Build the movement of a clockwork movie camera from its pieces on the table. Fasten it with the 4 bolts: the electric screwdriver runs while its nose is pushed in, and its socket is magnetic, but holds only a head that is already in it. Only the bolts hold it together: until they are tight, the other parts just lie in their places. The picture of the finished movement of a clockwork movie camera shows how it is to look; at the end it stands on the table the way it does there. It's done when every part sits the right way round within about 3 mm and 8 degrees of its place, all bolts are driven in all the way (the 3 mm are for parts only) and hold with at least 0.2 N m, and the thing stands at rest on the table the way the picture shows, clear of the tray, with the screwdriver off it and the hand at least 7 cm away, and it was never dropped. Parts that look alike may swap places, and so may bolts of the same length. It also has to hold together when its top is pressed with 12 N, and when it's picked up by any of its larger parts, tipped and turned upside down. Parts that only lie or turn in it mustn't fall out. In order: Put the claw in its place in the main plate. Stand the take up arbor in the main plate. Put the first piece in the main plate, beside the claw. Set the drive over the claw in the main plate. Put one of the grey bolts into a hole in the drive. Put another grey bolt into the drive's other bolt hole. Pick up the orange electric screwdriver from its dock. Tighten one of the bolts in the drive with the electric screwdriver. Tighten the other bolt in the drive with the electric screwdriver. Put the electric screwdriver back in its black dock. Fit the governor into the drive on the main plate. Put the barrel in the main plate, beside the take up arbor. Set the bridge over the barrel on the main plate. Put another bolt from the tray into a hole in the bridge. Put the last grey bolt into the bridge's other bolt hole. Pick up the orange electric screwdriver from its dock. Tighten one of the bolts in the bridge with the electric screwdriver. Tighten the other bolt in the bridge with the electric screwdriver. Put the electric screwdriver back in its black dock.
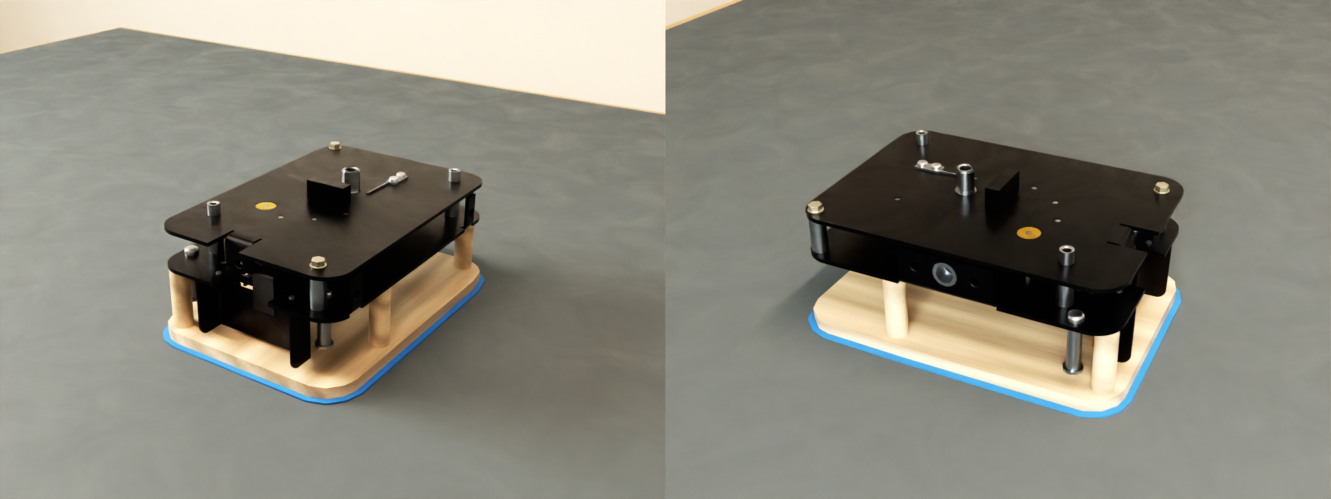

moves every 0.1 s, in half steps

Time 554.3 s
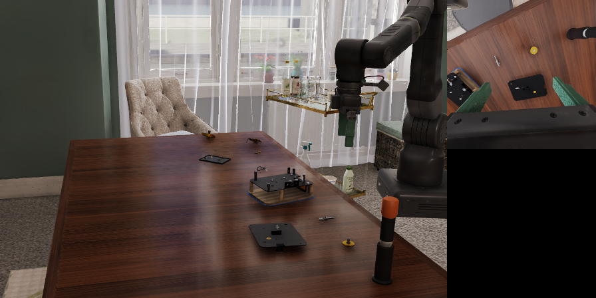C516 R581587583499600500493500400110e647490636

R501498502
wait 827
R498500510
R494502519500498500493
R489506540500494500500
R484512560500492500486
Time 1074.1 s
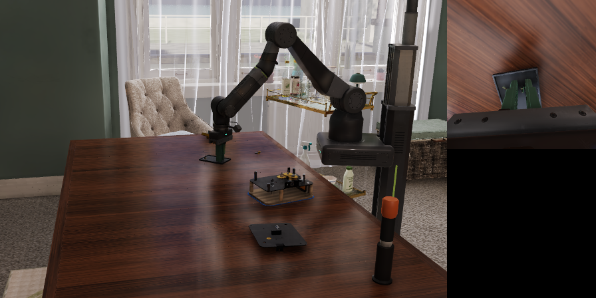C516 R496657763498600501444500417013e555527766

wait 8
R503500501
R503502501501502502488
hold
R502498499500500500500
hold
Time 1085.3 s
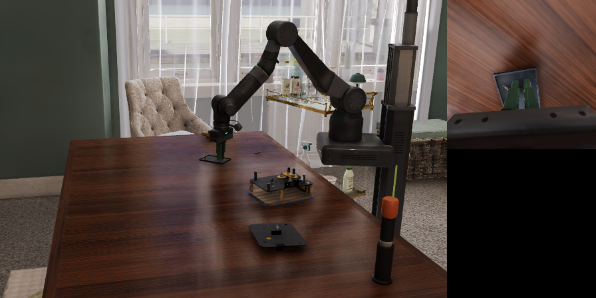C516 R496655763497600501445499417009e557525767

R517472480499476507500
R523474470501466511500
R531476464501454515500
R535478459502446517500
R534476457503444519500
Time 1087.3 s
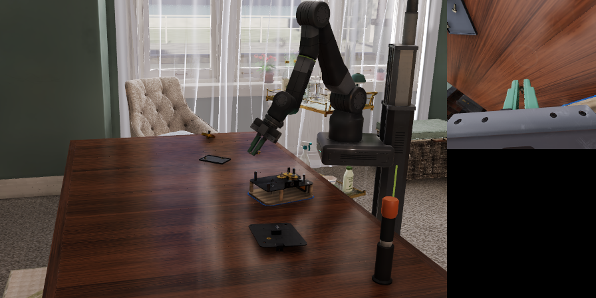C516 R527637721446583489578546458009e585507756

R530486450529454525500
R531488452529456525500
R534488453531456524500
R537488454532458526500
R538488453534460525500
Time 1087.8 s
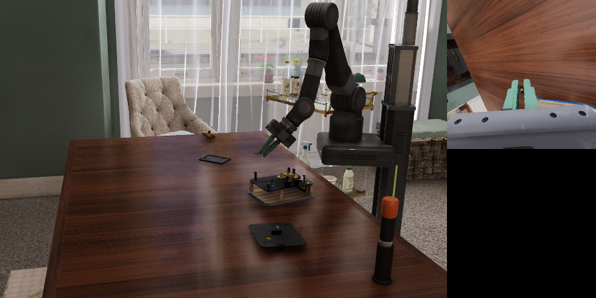C516 R536634707432572486571569509009e592508746

R537490454536460526500
R535490455537462528500
R535492455537464528500
R534490453539466527500
R533490451539468527500
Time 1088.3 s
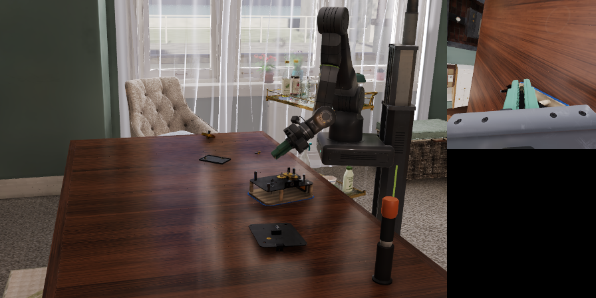C516 R545631694421559483541571557009e600512734

R533490451542470528500
R534490453542470528500
R534490453544472529500
R535492455544474529500
R538496455544476529500
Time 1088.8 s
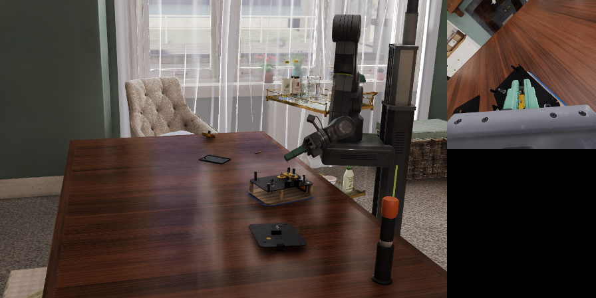C516 R555629680412543481504546589009e610519722

R539498457544478529500
R535502459544480529500
R530506462543482525500
R522510473533488519500
R516514483521492514500
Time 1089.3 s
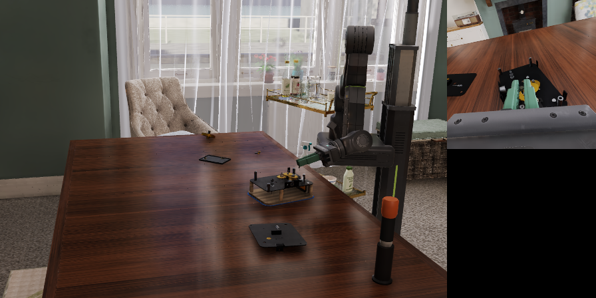C516 R564630669406529480481506598009e619528711

R509514491511496508500
R503510496504498503500
hold
hold
hold
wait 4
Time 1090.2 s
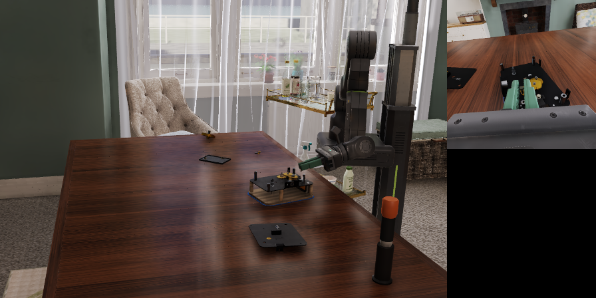C516 R565633668406527480479500598009e620531708

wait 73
R498502501
R498508501497500499500
R499514503
R499520503497500499500
R499524503
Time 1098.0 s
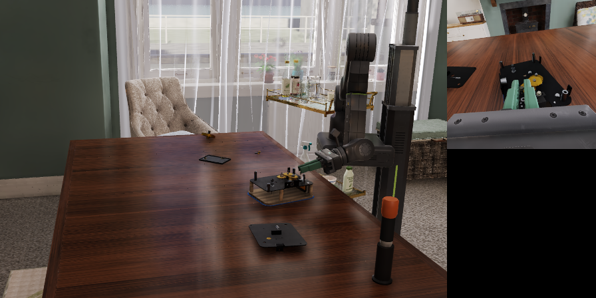C516 R565636667406527479479502598009e619534707

R499520503499500498500
R501512502
hold
hold
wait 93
R499500503
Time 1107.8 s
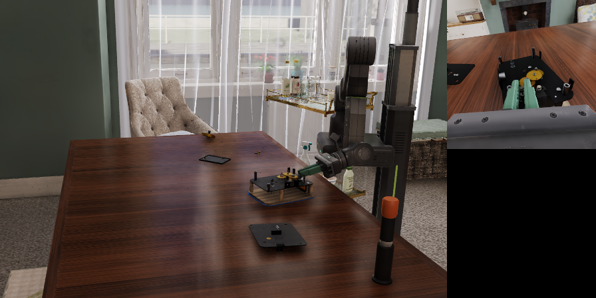C516 R565639668406528479479502598009e619536705

R499504503
R499506503
R499506503
R499506503
hold
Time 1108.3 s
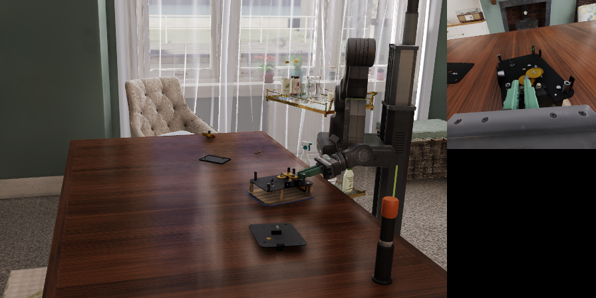C516 R564641668406528479479502598009e618538704

hold
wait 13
R501500502
R500502500
R500502500
R500502500
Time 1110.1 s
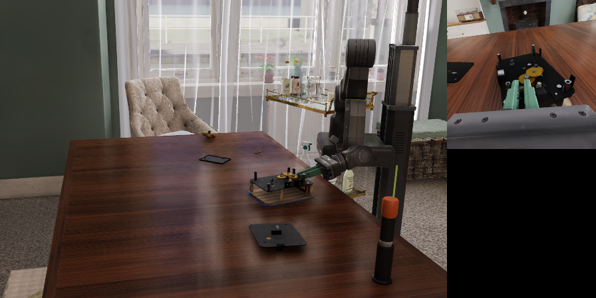C516 R565641668406528479479502598009e618538704

hold
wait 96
R501498502500500500515
R501498502500500500503
hold
hold
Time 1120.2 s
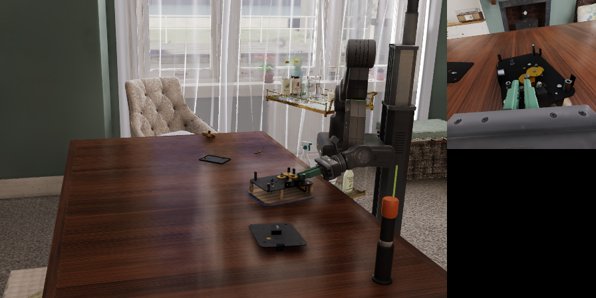C516 R565642667406527479479502598011e618538704

hold
hold
hold
hold
hold
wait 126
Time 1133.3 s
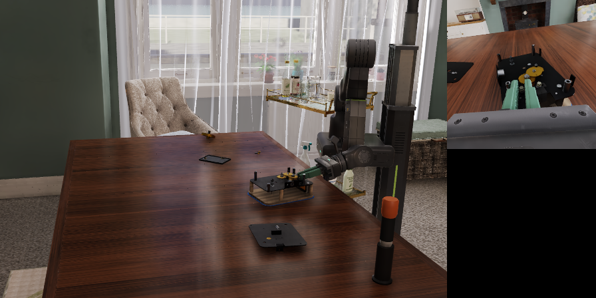C516 R565641668406527479479502598011e618538704

hold
hold
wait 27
R500494500
R500484500
R500470500
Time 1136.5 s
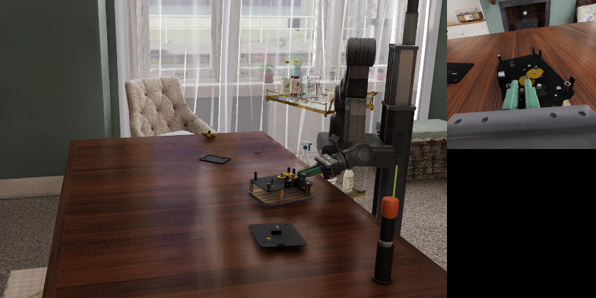C516 R564639668406528479479502598011e619537704

R500462500
R498460501
R499464503
R499474503
R500484500
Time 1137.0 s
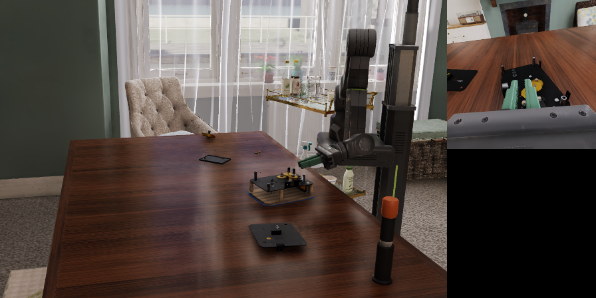C516 R564631667406527479479502598012e620530710

hold
hold
hold
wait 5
B499503500
B497510500
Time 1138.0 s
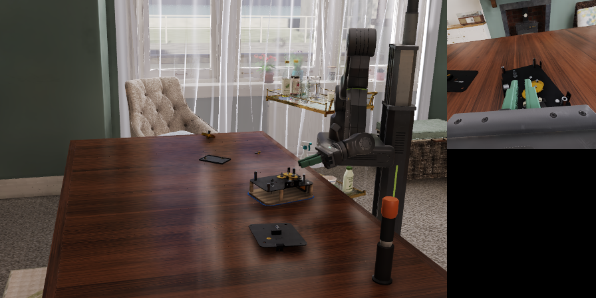C516 R565630667406527479479502598012e620529709

B494519500
R500500500 B490528500
B488535500
B486542500
B483549501
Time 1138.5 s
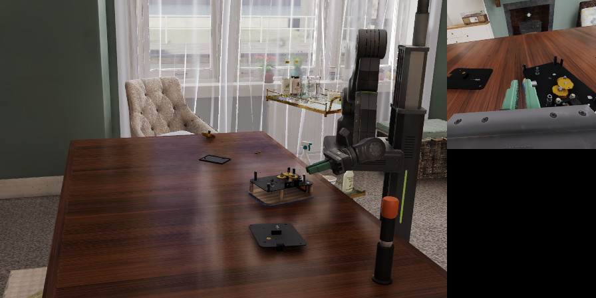C516 R569630647406527479479502598012e624529693

B481555501
B480559500
B479561500
B479563501
B479564501
